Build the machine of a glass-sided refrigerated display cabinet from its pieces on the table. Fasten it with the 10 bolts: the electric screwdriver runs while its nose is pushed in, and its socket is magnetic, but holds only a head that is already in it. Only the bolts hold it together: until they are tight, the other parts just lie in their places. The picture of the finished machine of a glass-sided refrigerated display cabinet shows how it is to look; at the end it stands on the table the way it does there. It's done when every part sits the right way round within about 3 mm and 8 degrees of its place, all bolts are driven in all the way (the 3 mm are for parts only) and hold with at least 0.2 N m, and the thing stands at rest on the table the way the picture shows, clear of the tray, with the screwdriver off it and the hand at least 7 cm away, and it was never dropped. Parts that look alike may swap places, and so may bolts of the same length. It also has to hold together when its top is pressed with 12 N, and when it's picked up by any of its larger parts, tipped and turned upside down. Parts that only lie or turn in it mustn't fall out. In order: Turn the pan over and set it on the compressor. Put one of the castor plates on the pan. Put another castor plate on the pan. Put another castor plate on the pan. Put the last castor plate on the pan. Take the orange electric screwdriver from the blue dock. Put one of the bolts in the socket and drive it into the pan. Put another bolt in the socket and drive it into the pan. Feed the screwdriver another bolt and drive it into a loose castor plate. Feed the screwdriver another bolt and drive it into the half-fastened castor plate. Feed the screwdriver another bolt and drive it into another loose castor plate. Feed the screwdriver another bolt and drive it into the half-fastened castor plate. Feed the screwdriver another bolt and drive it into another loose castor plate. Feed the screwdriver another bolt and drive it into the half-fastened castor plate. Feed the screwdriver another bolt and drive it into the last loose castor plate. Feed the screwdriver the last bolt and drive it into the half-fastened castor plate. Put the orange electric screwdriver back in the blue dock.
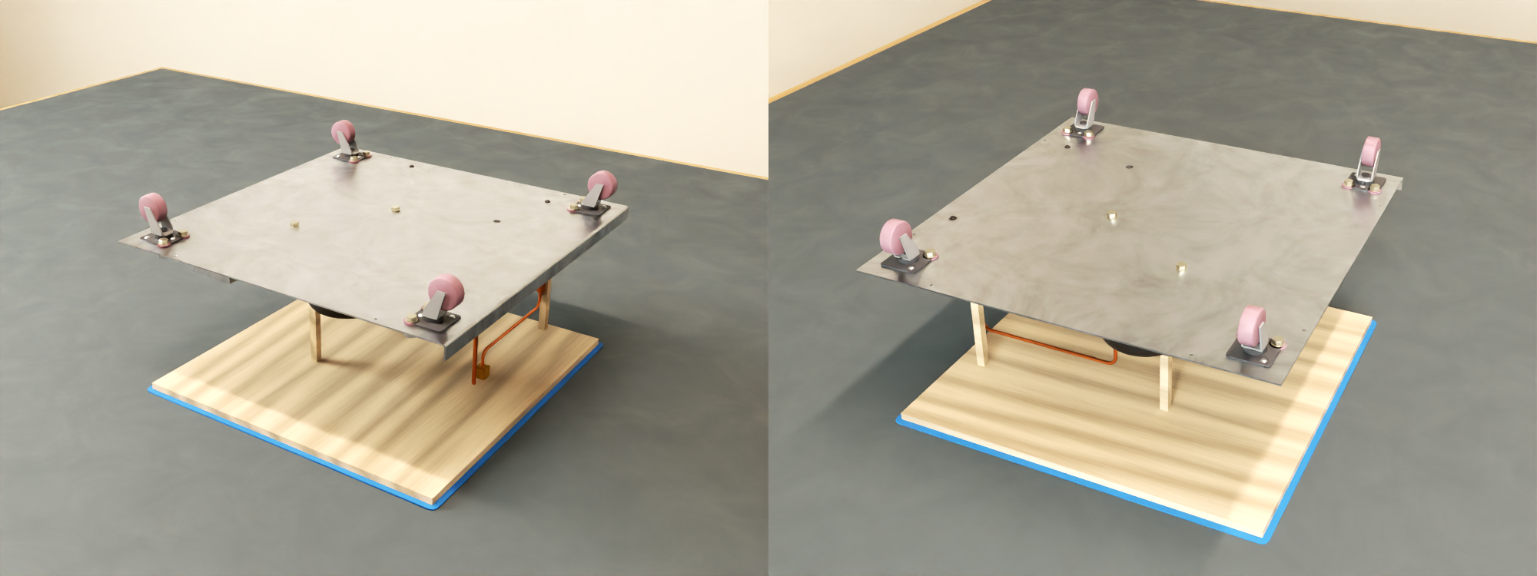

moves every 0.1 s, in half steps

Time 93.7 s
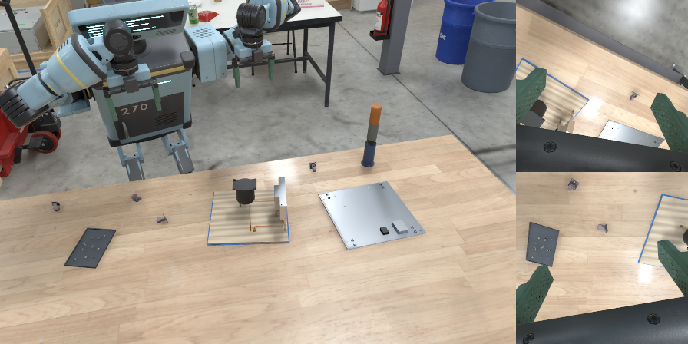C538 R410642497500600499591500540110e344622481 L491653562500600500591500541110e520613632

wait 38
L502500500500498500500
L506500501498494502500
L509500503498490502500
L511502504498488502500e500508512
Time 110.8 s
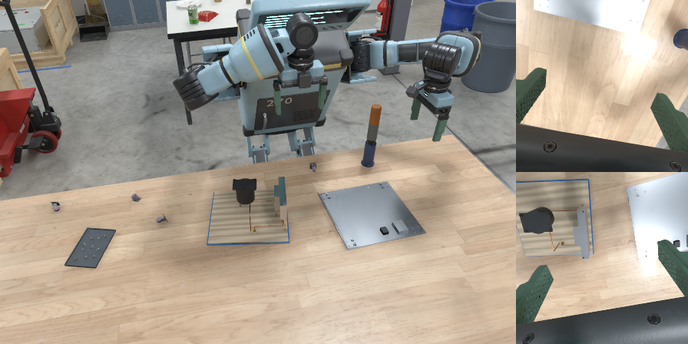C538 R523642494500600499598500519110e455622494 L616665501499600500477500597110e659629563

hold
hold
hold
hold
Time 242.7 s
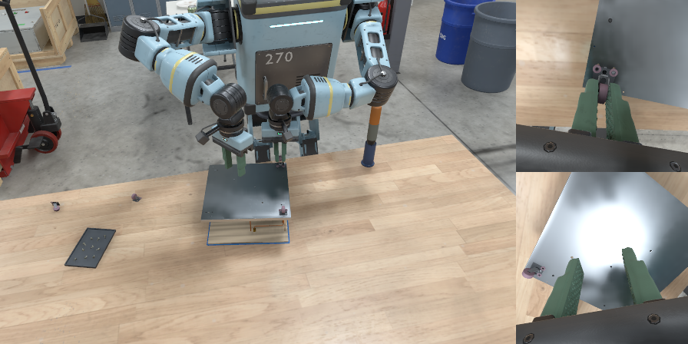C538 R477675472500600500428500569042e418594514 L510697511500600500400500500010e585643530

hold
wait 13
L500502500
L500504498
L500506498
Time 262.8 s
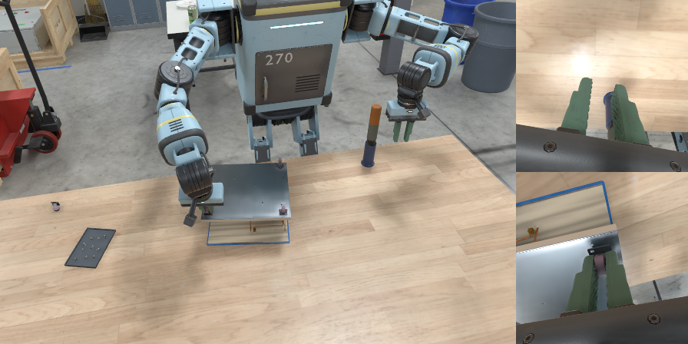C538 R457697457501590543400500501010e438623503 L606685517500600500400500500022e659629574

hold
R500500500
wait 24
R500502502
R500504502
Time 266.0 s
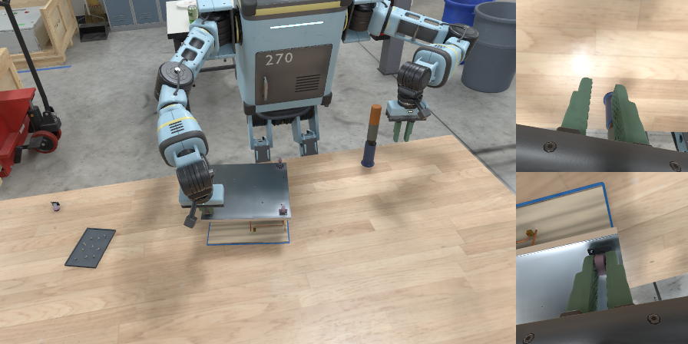C538 R457699457501590543400500501010e438623503 L606685517500600500400500500022e659629574

hold
hold
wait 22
R500500500500498500514
R500500500500498500512
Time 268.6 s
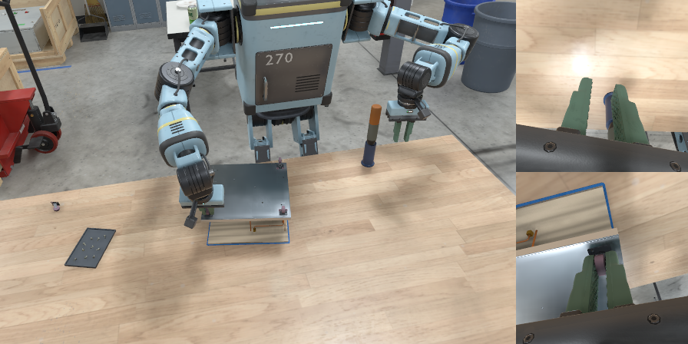C538 R457699457501590543400500501010e438623503 L606685517500600500400500500022e659629574

R500500500500500500500
hold
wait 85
R500498498
R497492496
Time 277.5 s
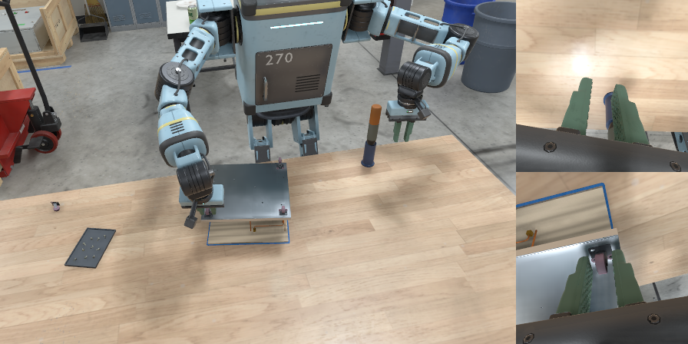C538 R457699457500590543400500500022e438623503 L606685517500600500400500500022e659629574

R499480492
R500466488
R502454486
R500450488
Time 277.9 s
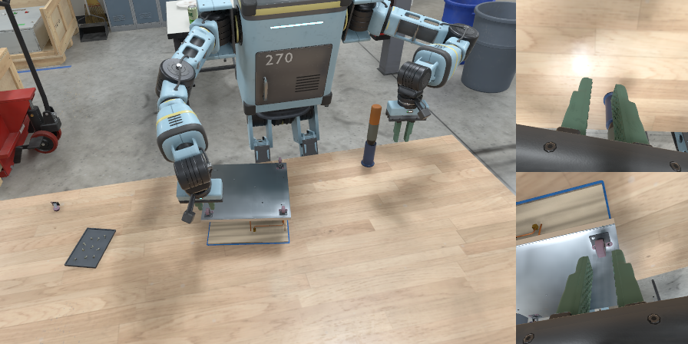C538 R457690454501590543400500500022e439621503 L606685517500600500400500500022e659629574

R499458492
R499470496
R500484498
hold
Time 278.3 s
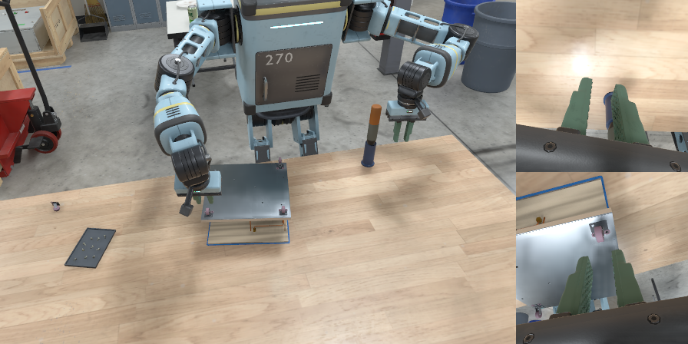C538 R457685453500590543400500500022e439617502 L606685517500600500400500500022e659629574

hold
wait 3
B500498500
B500494500
B500490500
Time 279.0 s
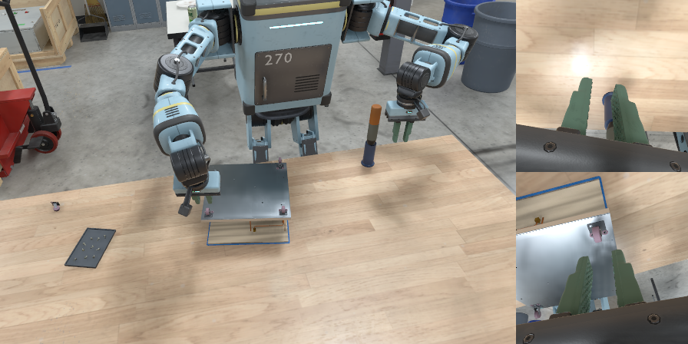C538 R456685453500590543400500500022e438617502 L605685517500600500400500500022e658629573

B500487500
B500483500
B500480500
B500477500
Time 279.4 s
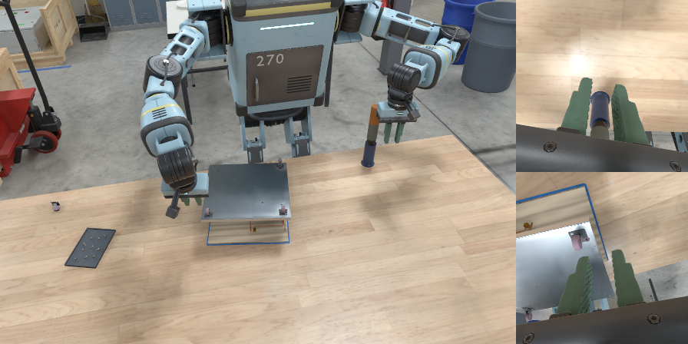C538 R448685452500590543400500500022e431617501 L597685515500600500400500500022e651629572

B500474499
B500471499
B501468500
B501466500
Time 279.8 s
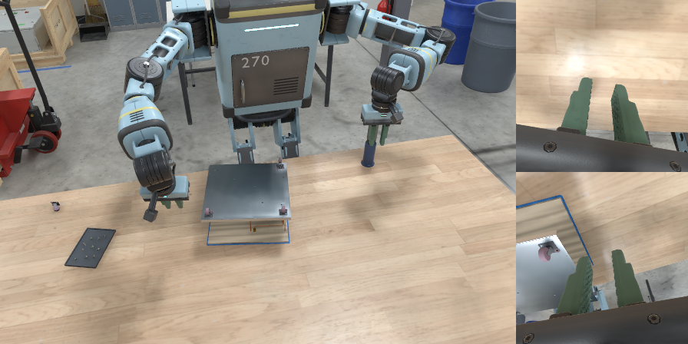C538 R435685449500590543400500500022e419617499 L584685512500600500400500500022e639629569

B500465500
R500500500 B500463499
B500462499
B500462500
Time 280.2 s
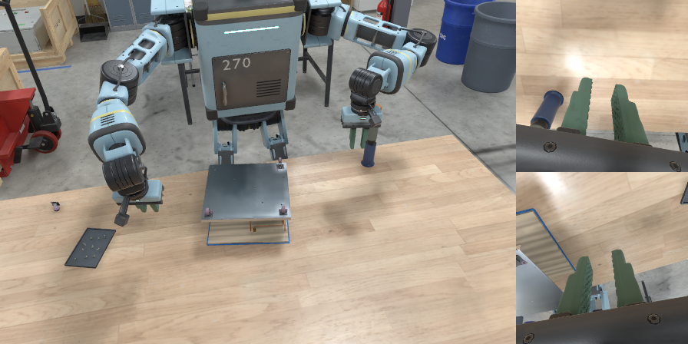C538 R419685446501590543400500501022e403617496 L568685509500600500400500500022e623629566

B500461500
B501461500
B501462499
B500463499
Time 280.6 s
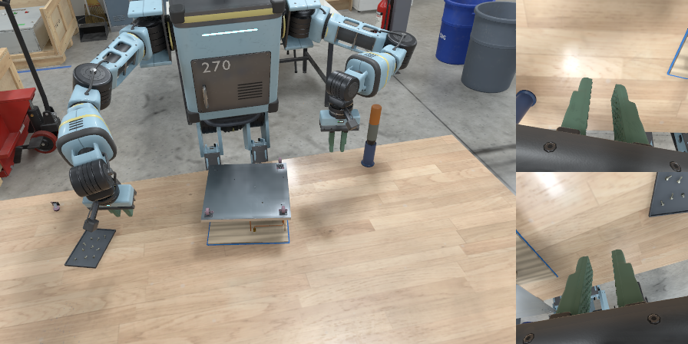C538 R402685443501590543400500501022e387617492 L552685506500600500400500501022e607629563

B500463500
B500465500
B500467500
B500470499
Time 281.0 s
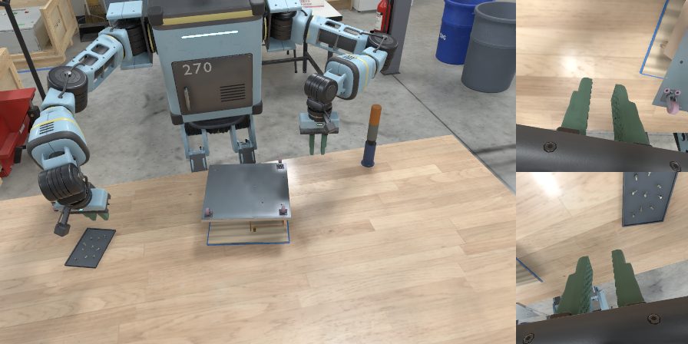C538 R388685440501590543400500501022e372617490 L537685503500600500400500501022e592629560

B500472500
B500475500
B500477500
B501480499
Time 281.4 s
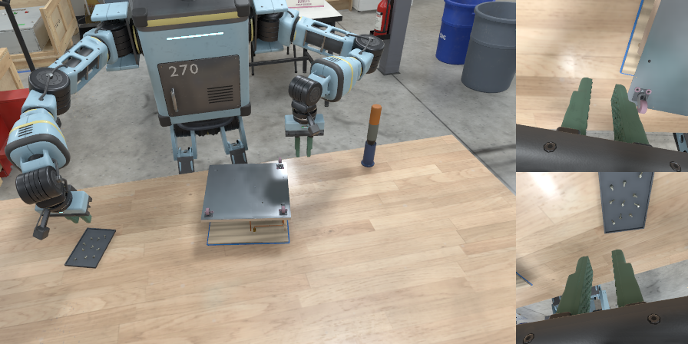C538 R377685438501590543400500501022e361617488 L527685501500600500400500501022e580629558

B501484500
B500488500
B500492500
B500496500
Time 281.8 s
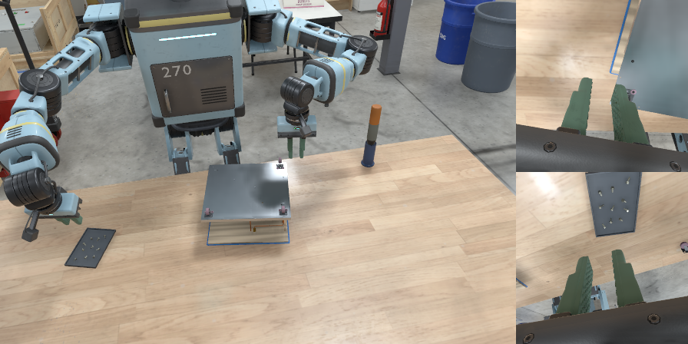C538 R372685437501590543400500501022e355617487 L522685500500600500400500501022e575629556

hold
hold
hold
hold
